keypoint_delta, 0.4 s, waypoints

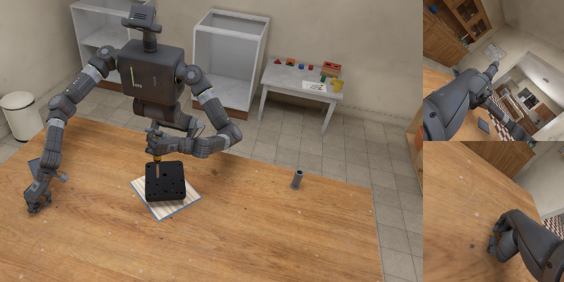R -627 1122 832, 0 100 1, -57 1 -82, 3, tips 17 34 107, 18 61 108, 6 43 74, -10 41 66, -22 39 60. L -195 747 915, -87 -12 49, 46 19 87, 0, tips 66 -95 79, 21 -34 65, 6 -30 59, -11 -27 54, -29 -43 71. Base. Camera 1126, 5 65 76, 100 -7 0

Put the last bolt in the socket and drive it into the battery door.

R501510500497501495503501503t500500500i500500500m500500500r500500500l500500500 L500499500502502504498500497t498499500i500499497m500498498r500498497l500500498
